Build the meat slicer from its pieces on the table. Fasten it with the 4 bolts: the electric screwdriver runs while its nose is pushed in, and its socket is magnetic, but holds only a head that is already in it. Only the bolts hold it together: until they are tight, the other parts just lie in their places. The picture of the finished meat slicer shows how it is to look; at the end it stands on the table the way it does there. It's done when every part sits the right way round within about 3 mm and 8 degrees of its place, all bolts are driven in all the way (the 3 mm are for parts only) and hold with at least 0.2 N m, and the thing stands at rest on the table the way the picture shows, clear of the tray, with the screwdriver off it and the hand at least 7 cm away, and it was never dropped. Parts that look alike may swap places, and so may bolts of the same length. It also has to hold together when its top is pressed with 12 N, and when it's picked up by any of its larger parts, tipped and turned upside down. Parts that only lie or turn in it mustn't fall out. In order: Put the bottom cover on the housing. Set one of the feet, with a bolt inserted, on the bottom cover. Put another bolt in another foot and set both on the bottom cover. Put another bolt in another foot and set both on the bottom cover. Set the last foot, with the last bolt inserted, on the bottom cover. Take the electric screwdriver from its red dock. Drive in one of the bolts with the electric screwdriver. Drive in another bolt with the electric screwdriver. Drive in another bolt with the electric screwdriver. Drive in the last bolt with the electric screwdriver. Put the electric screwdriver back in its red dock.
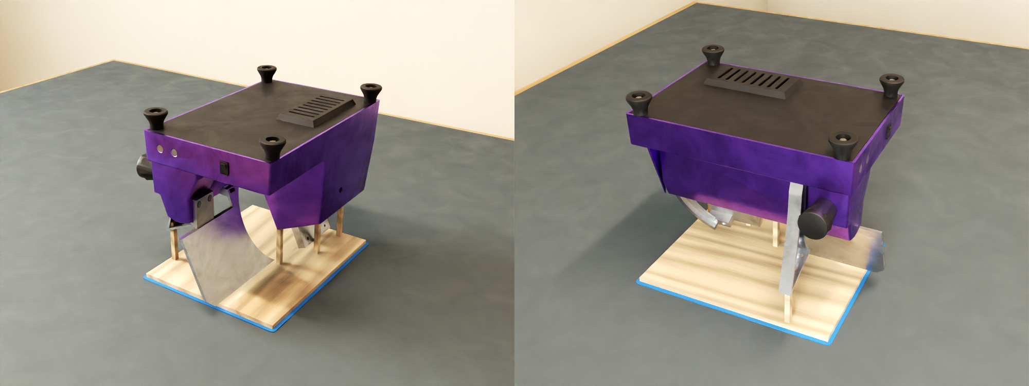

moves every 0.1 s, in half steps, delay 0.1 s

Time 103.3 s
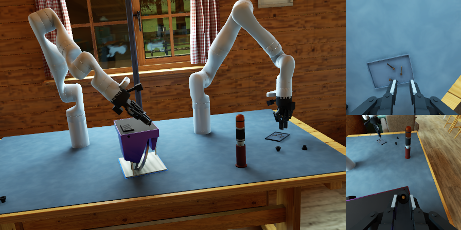C516 R465594570565575508508504400023e366490613 L628638649499600499581501558026e578496645

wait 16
L498502500500500500495
L496510498500504500500
L495518495500506500487
L496526498500510500500
L498528498500510500500
L498526498500506500500
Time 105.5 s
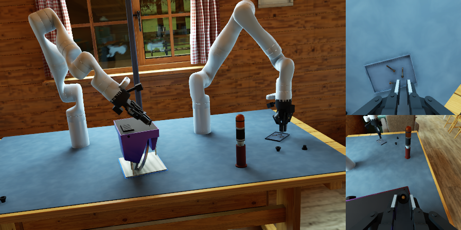C516 R465594570565575508508504400023e366490613 L627643648499600500585501553013e581498645

L500520498
L498514500500502500500
L498512502500502500503
L500506500
L500504500
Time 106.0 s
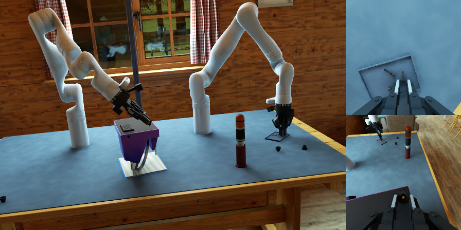C516 R465594570565575508508504400023e366490613 L627647648499600500586501552013e584500644

L500504500500500500496
L498498500500500500493
L498498500500500500493
L500504500500500500506
hold
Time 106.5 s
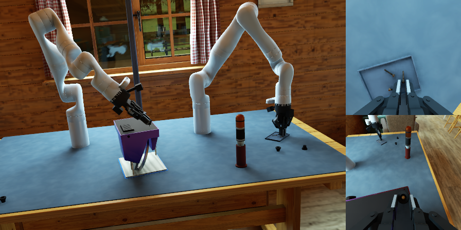C516 R465594570565575508508504400023e366490613 L626647648500600499586501552010e584500645

hold
hold
hold
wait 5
L498502500
L498500500500500500495
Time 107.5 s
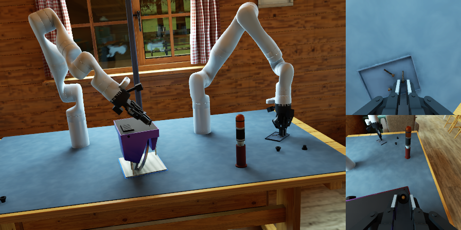C516 R465594570565575508508504400023e366490613 L626647648500600499586501552011e584500645

L498500500500500500495
L498494500500500500494
L500500500500500500494
hold
hold
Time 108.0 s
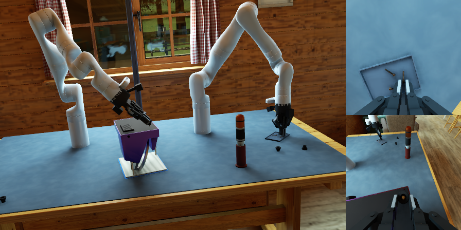C516 R465594570565575508508504400023e366490613 L626647648500600499586501552006e583499645

hold
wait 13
R504502499
R512504499
R520506502
R526504503
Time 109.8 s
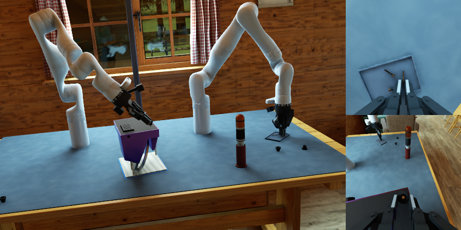C516 R466594570565575509508505400023e367491612 L626647648500600499586501552006e584500645

R524506501
R520508500
R512510501
R506510503
R500510500
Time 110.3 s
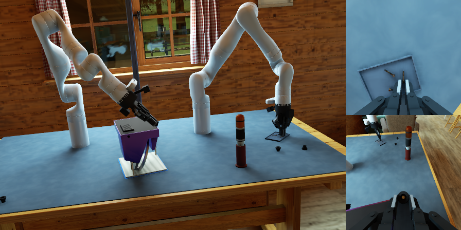C516 R471596571565575508508504400023e370492610 L626647648500600499586501552006e584500645

R500512500
R500510498
R500508500
R500504500
R500504502
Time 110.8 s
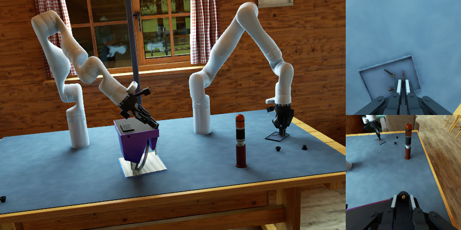C516 R472598570566575508508504400023e370494608 L626647648500600499586501552006e584500645

hold
hold
hold
hold
hold
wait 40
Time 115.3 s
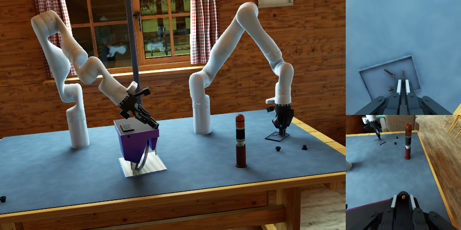C516 R471598570566575508508504400023e370494608 L626647648500600499586501552006e584500645

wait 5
R500506500500500502514
R500506500500500502510 L500496498
R498504500 L498492498
R496496500 L498484498
R492490499 L498478500
R486482496 L496472500500502502500
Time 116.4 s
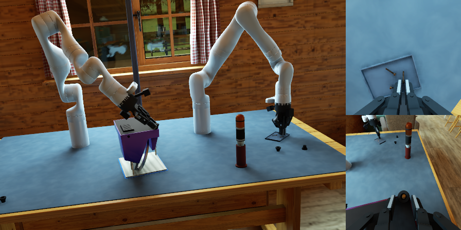C516 R471599571565575508508504400033e370493609 L626645648500600499586501552006e581498645

R478474495 L491468495500504504500
R468470494 L471462486499512510500e473482505
R459472493502502500500 L455454476496520516500
R443476487502506502500 L436446464493528521500
R430484483500510502500 L425442454493532525500
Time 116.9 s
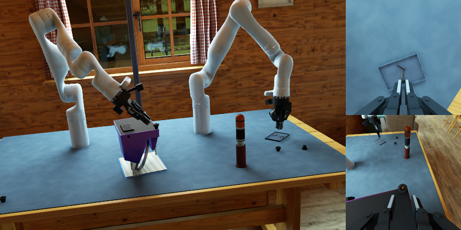C516 R463592569565576508506505400033e365489615 L619634644491600497590509542006e574492649

R410492477500512502500 L419442452493536527500
R400500478500514502504 L419442454490536529500
R398500477500516502500 L420438450486536529500
R403500484500516502500e471484537 L418436447484536528500
R400504479500516504500 L416438449482536528500
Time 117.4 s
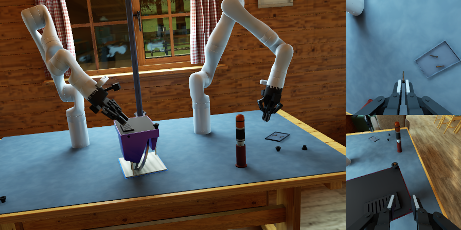C516 R438590564564577499493504400037e354484624 L597618631468594495594533510006e568487653

R396510475500516504500 L415440455482534530500
R395522471500516502500 L417442455480532530500e496498501
R401532474502516502500 L417442451478532528500
R404542474502516502500 L415444451476532527500
R408546477500516502500 L417444455474530527500
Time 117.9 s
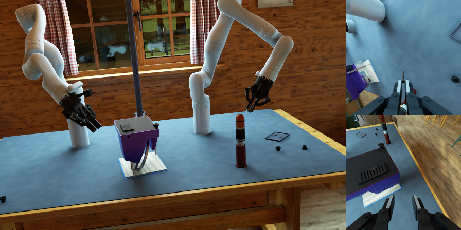C516 R411595557561578489478503402037e345485627 L575602619445583493581552474006e565486655

R404546478498516500500 L418444462472528527500
R402542478498516500500 L418442466472526527500
R402542478500516500500 L413440467471524527500
R406542478500516500500 L411438467471524527500
R404544476498516500500 L411438469469524526500
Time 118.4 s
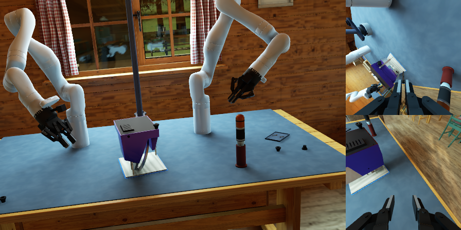C516 R388606552559578481466503406037e335488625 L555588610427568491561558446006e564485657

R404546476498516500500 L411438469467522526500
R406548478498516500500 L411438469467520526500
R408546478498516500500 L409436471465518526500
R406544476498518500500e449534490 L408436475465516526500
R402542474498518500500 L410436477462514528500
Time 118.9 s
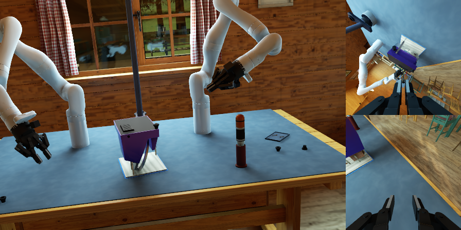C516 R363618546556577471453501412037e320497622 L531571602412547490535548420006e562483658

R404544476498516498500 L410436477462514528500
R406544476498516498500 L409436473463512526500
R406542476498516500500 L411436469461508525500
R408540477498516500500 L416438465461506525500
R416538479498516500500 L423444470465504524500
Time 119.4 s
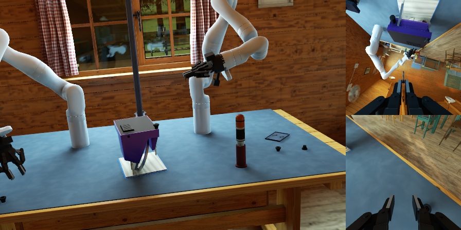C516 R337630540552576462440501420037e306507620 L507554595403523490515523404006e560483658

R430536483498514500500 L430452477469504520500
R449524486498510500500e478524495 L448464483476502515500
R467516492 L467478490487500510500
R485506494 L484490496493500505500
R494504499500502500500
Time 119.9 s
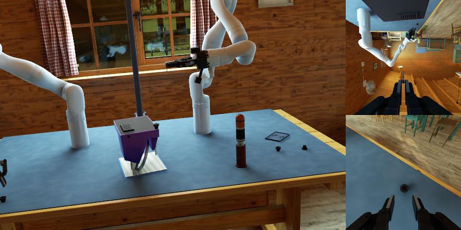C516 R320637536549575456432500426037e297516619 L491542590401504490510500400006e559484654

R500500500
hold
hold
hold
hold
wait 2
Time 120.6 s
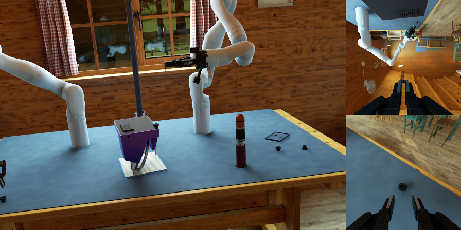C516 R320638536548575455432500427037e297516620 L490542590401504490510499400006e559484654

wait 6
R502502498
R507508495500500500503
R511516491500500500503
R516522488500500500497
R516522486
R518522486
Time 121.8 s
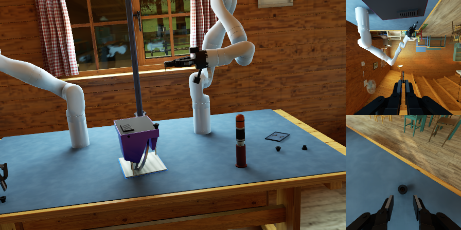C516 R322641534548575455432501427039e297518618 L490542590401504490510499400006e559484654

R512518487
R509516489
R507512491
R507508495
hold
